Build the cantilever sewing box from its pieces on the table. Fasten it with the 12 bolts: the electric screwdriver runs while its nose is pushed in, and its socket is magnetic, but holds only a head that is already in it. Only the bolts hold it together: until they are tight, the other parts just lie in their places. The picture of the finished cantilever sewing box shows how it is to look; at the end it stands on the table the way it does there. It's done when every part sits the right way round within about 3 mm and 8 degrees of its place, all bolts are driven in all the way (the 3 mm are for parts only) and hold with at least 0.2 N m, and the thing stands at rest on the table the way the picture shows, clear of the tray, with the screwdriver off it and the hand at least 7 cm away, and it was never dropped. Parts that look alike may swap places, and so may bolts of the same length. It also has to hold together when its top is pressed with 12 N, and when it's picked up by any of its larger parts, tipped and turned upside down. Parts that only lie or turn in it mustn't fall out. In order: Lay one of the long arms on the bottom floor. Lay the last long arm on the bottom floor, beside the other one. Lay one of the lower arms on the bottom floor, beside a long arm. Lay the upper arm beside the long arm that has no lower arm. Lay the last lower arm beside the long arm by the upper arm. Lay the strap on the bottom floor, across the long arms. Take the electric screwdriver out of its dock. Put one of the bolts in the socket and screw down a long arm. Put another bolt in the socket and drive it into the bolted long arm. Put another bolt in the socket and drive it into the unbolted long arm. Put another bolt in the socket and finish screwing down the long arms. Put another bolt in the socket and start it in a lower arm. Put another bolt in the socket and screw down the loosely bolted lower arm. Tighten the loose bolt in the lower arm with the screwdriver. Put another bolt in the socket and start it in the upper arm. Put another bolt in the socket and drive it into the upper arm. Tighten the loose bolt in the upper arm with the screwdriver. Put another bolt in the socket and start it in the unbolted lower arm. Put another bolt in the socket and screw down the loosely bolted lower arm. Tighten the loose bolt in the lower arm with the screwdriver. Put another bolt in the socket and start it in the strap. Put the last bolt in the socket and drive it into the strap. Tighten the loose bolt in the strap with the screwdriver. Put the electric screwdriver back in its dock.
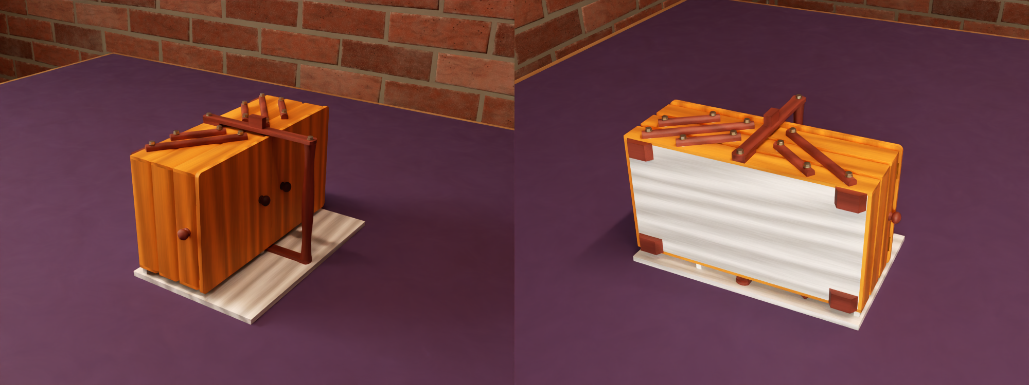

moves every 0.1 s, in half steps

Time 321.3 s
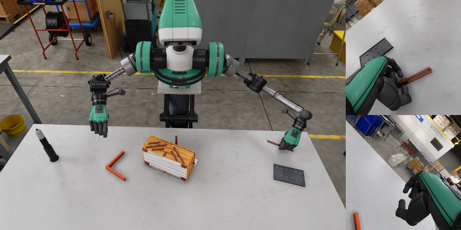C543 R425688421499593463520464409008t518531607i518563608m507544574r490540566l479539560e393695528 L654760461483598512552499585011t518471606i518435607m506456574r490460566l478461560e629707541

hold
Li500504500
Lt500498500
Lt500502500i500500501
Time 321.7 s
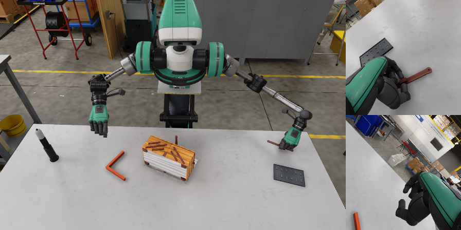C543 R425688421499593463520464409008t518531607i518563608m507544574r490540566l479539560e393695528 L654760461483598512552499585003t518466606i518440608m506456574r490460566l478461560e629707541

Lt500500499i500502499m500500499r500500499l501500499
Lt501497498i501505498m500500497r500500497l501500497
Lt500496498
Lt500497499m500500497r500500497l500500497
Lt500502501i500498501m500500503r500500503l500500502
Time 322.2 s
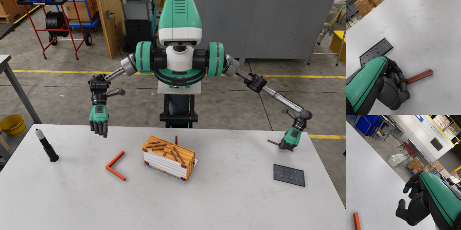C543 R425688421499593463520464409008t518531607i518563608m507544574r490540566l479539560e393695528 L654760461483598512552499585000t518464605i519444606m506456571r490460563l479460557e629707541

Lt500500501i500501500m500500502r500500502
Lt500497499i500503499m500500498r500499499l500500499
Lm500500497r500500497
Lt500496499i500503499m500500497r500500497
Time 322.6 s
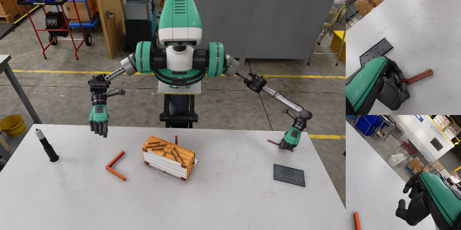C543 R425688421499593463520464409008t518531607i518563608m507544574r490540566l479539560e393695528 L654760461483598512552499585000t518464605i519444606m507456570r490459563l479460556e629707541

Lm500500497r500500497l501499498
Lm500500497l501499498
Li501504499m500500497r500500497l500499498
Lm500500497l500500498
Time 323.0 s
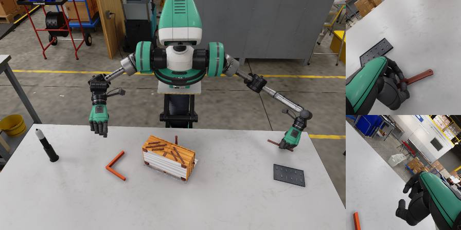C543 R425688421499593463520464409008t518531607i518563608m507544574r490540566l479539560e393695528 L654760461483598512552499585000t518464606i519444607m507456567r491459559l479459554e629707541

Lm500500497r499499497l500500498
Lt500496498m500499498l500499498
Lm500499498
Lr500499499
Lr500498499
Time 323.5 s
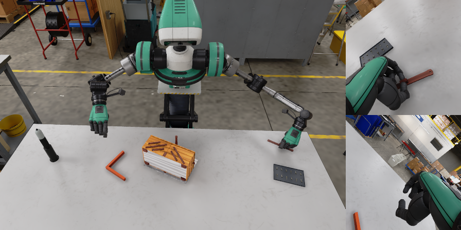C543 R425688421499593463520464409008t518531607i518563608m507544574r490540566l479539560e393695528 L654760461483598512552499585000t518464606i519444607m507455563r490457556l478458551e629707541

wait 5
Li500504498
hold
Lt501496499
hold
hold
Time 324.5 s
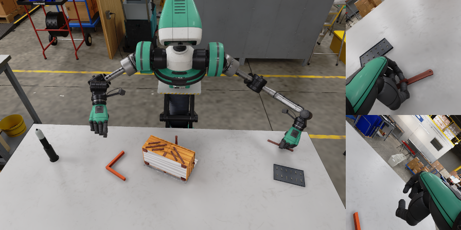C543 R425688421499593463520464409008t518531607i518563608m507544574r490540566l479539560e393695528 L654760461483598512552499585000t518464606i519445607m507455563r490457556l478458551e629707541

hold
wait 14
L500492500
L500480500
L487468498498504501500
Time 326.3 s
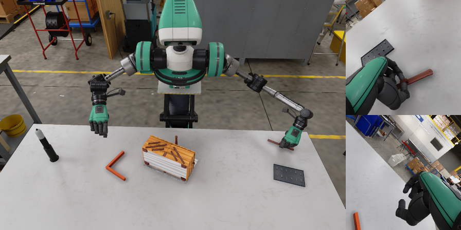C543 R425688421499593463520464409008t518531607i518563608m507544574r490540566l479539560e393695528 L654758461483598512552499585000t518463606i519444607m507455563r490457556l478458551e629707542

L467460497498510501500
L443454491500516500500
L422452484501524502500
L411450482501526502500
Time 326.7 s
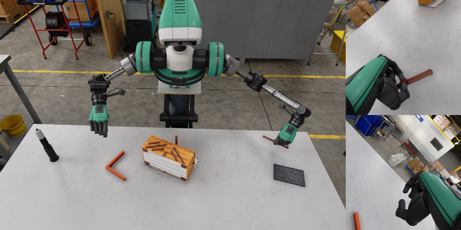C543 R425688422499593463520464409008t518531607i518563608m507544574r490540566l479539560e393695528 L643750460484598513562499579000t518463606i519444607m507455563r490457556l478458551e629707543

L409450481501528502500e504490491
L409450481500528500500
L409450481498528501500
L409448481499528503500
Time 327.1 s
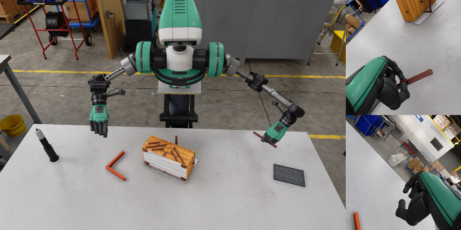C543 R425688421499593463520464409008t518531607i518563608m507544574r490540566l479539560e393695528 L622738455488598517578499563000t518463606i519444607m507455563r490457556l478458551e630705540

L410448483501528502500
L410450483501528502500
L409452481499526503500
L410454480499526503500
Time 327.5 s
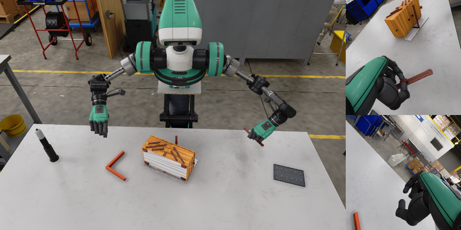C543 R425688421499593463520464409008t518531607i518563608m507544574r490540566l479539560e393695528 L603728451491598519589499546000t518463606i519444607m507455563r490457556l478458551e629703531

L410452480498526501500
L409452481498528501500
L410450483501528502500e472490435
L410452483501528502500e475480436
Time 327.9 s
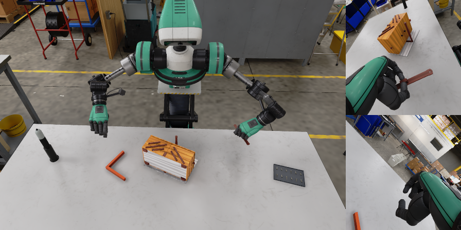C543 R425688421499593463520464409008t518531607i518563608m507544574r490540566l479539560e393695528 L584718448495598521596499528000t518463606i519444607m507455563r490457556l478458551e623703518

L409452481498526501500e475472436
L411454482498526501500e468472437
L420454484499524503500e466472441
L434464489501518502500e471476452
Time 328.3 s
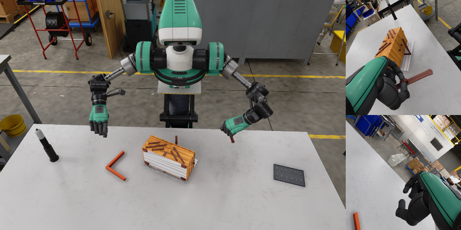C543 R425688421499593463520464409008t518531607i518563608m507544574r490540566l479539560e393695528 L567709444498598521600500509000t518463606i519444607m507455563r490457556l478458551e617697505

L455476492501512502500e482478471
L476486496498508501500
L492494498
L498500501
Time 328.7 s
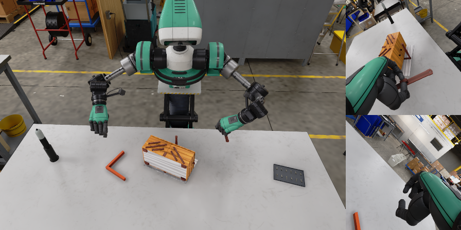C543 R425688422499593463520464409008t518531607i518563608m507544574r490540566l479539560e393695529 L562706443499598521600500505000t518463606i519444607m507455563r490457556l478458551e614694501

hold
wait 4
Li501505497 B500500499
B500500491
Lt500497498 B500501478
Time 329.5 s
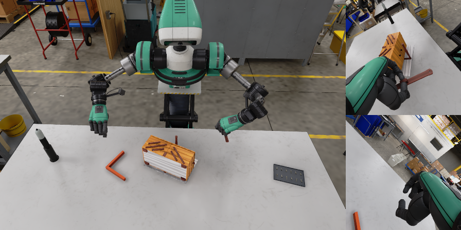C543 R424688422499593463519464409008t518531607i518563608m507544574r490540566l479539560e392695530 L561706442499598521600500504000t518463606i519445607m507455563r490457556l478458551e614694500

B500502464
B499503451
B499503439
Lt500496499i501504498 B500503431
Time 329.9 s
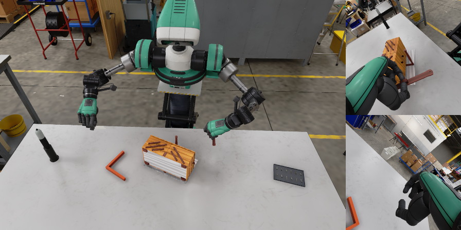C543 R406688435494593463507464407008t518531607i518563608m507544574r490540566l479539560e389695546 L545706437502598521600500490000t518464606i519445607m507455563r490457556l478458551e605694487

B500503426
B499504424
B499504425
B500503430
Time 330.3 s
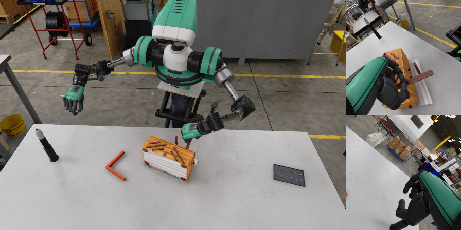C543 R382688461486593465487464408008t518531607i518563608m507544574r490540566l479539560e389695573 L517706433507598520595500469000t518464606i519445607m507455563r490457556l478458551e586694469

B500503438
B500503449
B500502462
B500501476
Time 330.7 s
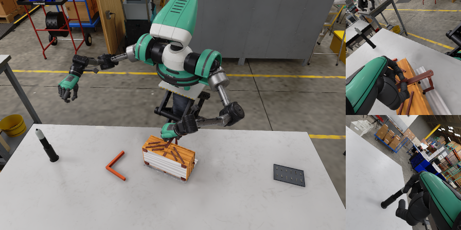C543 R368688482481593468473464411008t518531607i518563608m507544574r490540566l479539560e392695591 L497706434510598519589500455000t518464606i519445607m507455563r490457556l478458551e571694459

hold
hold
hold
hold
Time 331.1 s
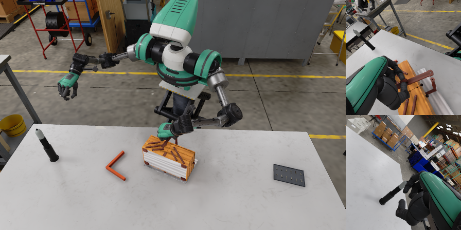C543 R367688485481593468471464411008t518531607i518563608m507544574r490540566l479539560e392695594 L495706434510598519589500454000t518464606i519445607m507455563r490457556l478458551e569694458

hold
hold
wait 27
Lt501496498
hold
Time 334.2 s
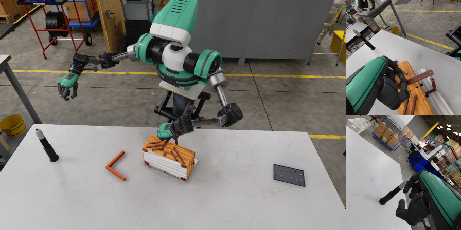C543 R367688484481593468471464411008t518531607i518563608m507544574r490540566l479539560e392695593 L495706434510598519589500454000t518464606i519445607m507455563r490457556l478458551e570694458

hold
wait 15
L500502500
L501510502502496503500
L502520503503492505500
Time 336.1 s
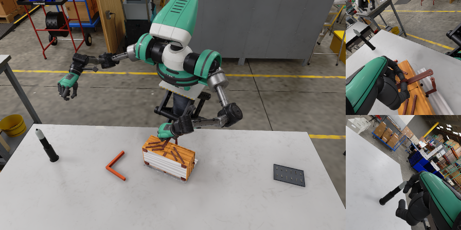C543 R366688484481593468471464411008t518531607i518563608m507544574r490540566l479539560e392695593 L495707434509598519589501455000t518464606i519445607m507455563r490457556l478458551e570694458

L502532503504490507500
L501540502505492509500
L500540500
L500536500501498502500
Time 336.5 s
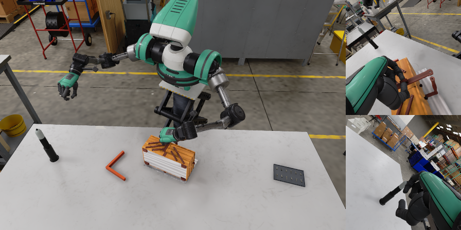C543 R367688484481593468471464411008t518531607i518563608m507544574r490540566l479539560e392695593 L495715435503597522591507459000t518464606i519445607m507455563r490457556l478458551e574698461

L500530500
L500524500
hold
L500504500
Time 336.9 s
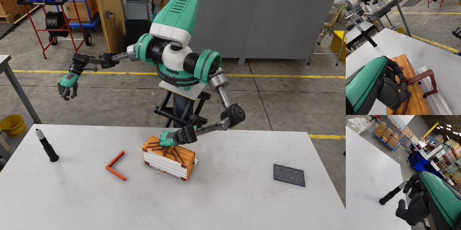C543 R367688484481593468471464411008t518531607i518563608m507544574r490540566l479539560e392695593 L495720435503597522591506460000t518464606i519445607m507455563r490457556l478458551e575700462

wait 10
Lt500497499
hold
hold
Lt501496498i501505497
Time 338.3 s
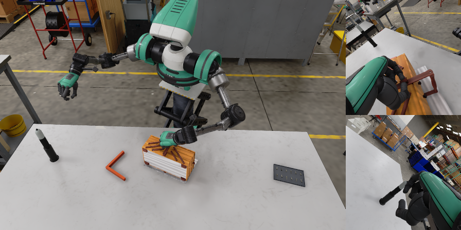C543 R367688484481593468471464411008t518531607i518563608m507544574r490540566l479539560e392695593 L495720435503597522591506460000t518464606i519445607m507455563r490457556l478458551e575700462

hold
hold
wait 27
L501500502
L501506502500502500500
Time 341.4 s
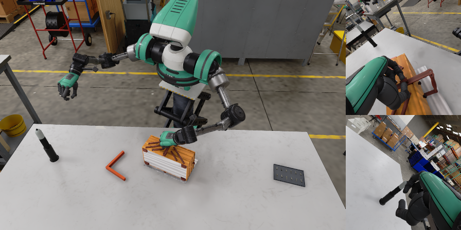C543 R367688484481593468471464411008t518531607i518563608m507544574r490540566l479539560e392695593 L495720435503597522591506460000t518464606i519445607m507455563r490457556l478458551e575700462

L499512503500504500500
L499514503
L500510500
L500504500
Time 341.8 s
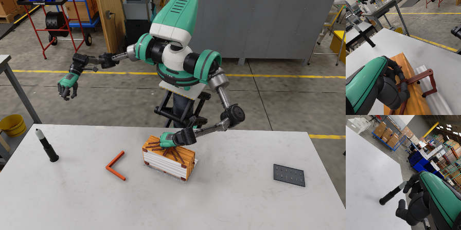C543 R367688484481593468471464411008t518531607i518563608m507544574r490540566l479539560e392695593 L495722435504597522591506458000t518464606i519445607m507455563r490457556l478458551e575701462

hold
hold
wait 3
Lt500497499i500503498
Lt500499500i500501500
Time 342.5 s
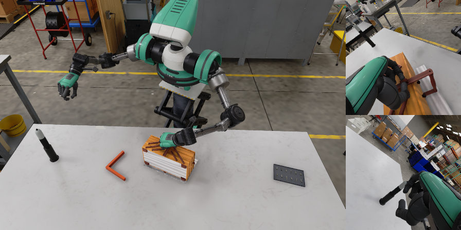C543 R367688484481593468471464411008t518531607i518563608m507544574r490540566l479539560e392695593 L495722435504597522591506458000t518464606i519445607m507455563r490457556l478458551e575701462

Lt500501500i500499500
Lt500502500i500498500
Lt500502500
Lt500503501i500497500
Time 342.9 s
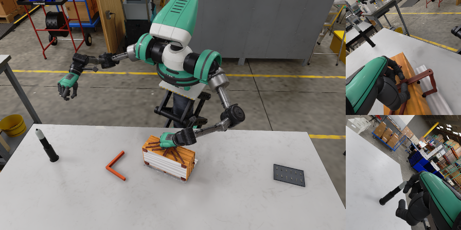C543 R367688484481593468471464411008t518531607i518563608m507544574r490540566l479539560e392695593 L495722435503597522591506458002t518466607i519443607m507455563r490457556l478458551e575701462

Lt500504501i499495500m500501503r500501502l500501502
Lt500503500i499495500m500501506r500503503l500502504
Lm500500506r500501505l500501503
Lm500500506r500501503l501501505
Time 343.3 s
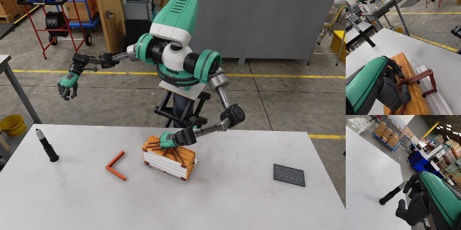C543 R367688484481593468471464411008t518531607i518563608m507544574r490540566l479539560e392695593 L495722435504597522591506458007t518469607i518438607m507456569r490459560l478460555e575701462

Lm500500506r500500502
L501498502r500500502l501501504
L501494502r500500502l500500502
L500490500r500500502
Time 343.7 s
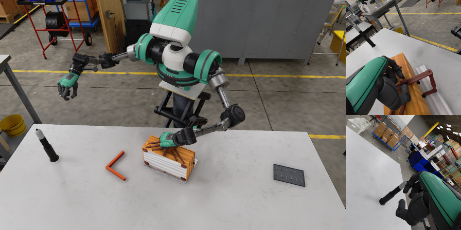C543 R367688484481593468471464411008t518531607i518563608m507544574r490540566l479539560e392695593 L495722435504597522591506458007t518469607i518437608m507456574r490459563l479461559e575701462

L500488500r500500502
L500492500r500500502
Lr500500502
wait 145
Rt506503501i499506503m499500503
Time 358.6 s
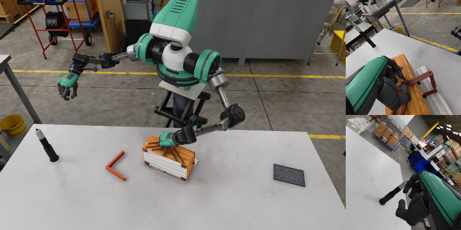C543 R367688484481593468471464411008t518531607i518563608m507544574r490540566l479539560e392695593 L495720435504597522591506458008t518469607i518437608m507456574r490459566l479461559e575700462

Rt527515502i498522510m499503521r500498508l500500502
Rt543533493i501555505m497538549r497516541l498502521
Rt540548480i504569487m497591536r493563552l490527542
Rt517553469i510552479m499599506r493596525l482572530
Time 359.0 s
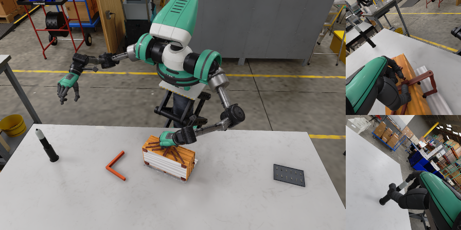C543 R367688484481593468471464411025t562561602i518619615m503584625r487557610l478543585e392695593 L495720435504597522591506458008t518469607i518437608m507456574r490459566l479461559e575700462

Rt496542471i509524483m502565482r496582494l483576504
Rt488524483i505507493r499541482l488549485
Rt490510494m501508492l499517488
Rt494504499m500506494r499508492l500506495
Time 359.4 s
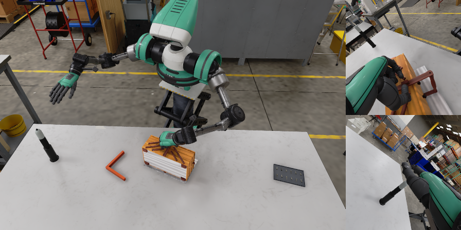C543 R367688484481593468471464411029t558602574i526643597m504649607r483639604l460618589e392695593 L495720435503597522591506458008t518469607i518437608m507456574r490459566l479461559e575700462

Rt497502499m500504495l500504496
Rt499501500l499503497
Rt500500501
R496502498498502497500 L501494502
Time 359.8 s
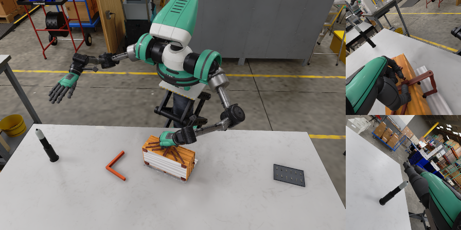C543 R367688484481593468471464411029t556604574i526643597m504653602r482645598l460623585e392695593 L495720435504597522591506458008t518469607i518437608m507456574r490459566l479461559e575700462

R488506491495504489500 L501482502
R477510481490510476500 L501470497
R467516473485514465500 L500460493499496503500
R460522466483518457500 L501456483496484505500
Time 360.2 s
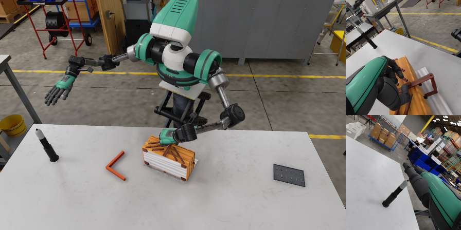C543 R363690481493593463460464416029t556604574i526643597m504653602r482645598l460623585e393697590 L495715435503597522591507459008t518469607i518437608m507456574r490459566l479461559e574699461

R458524462481520453500 L503456467494466509500
R458524462480520452500 L505458455491456512500i500499500
R457528465478520453500 L505460450488450515500
R455528465476520454500 L503462449486450516500
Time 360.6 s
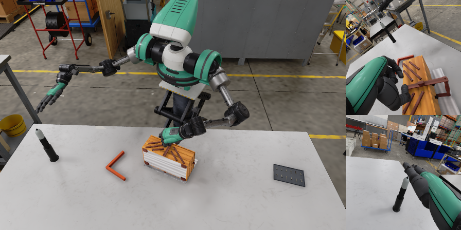C543 R355695472519584450438471428029t556604574i526643597m504653602r482645598l460623585e395702581 L495706426490598515598512486008t518469607i518437608m507456574r490459566l479461559e581696462

R455528465473520456500 L502464450486450516500e544482515
R456528463471520457500 L503464451487448513500
R459528464468520459500 L503462451486448511500
R459528464465520463500 L502462450483450510500
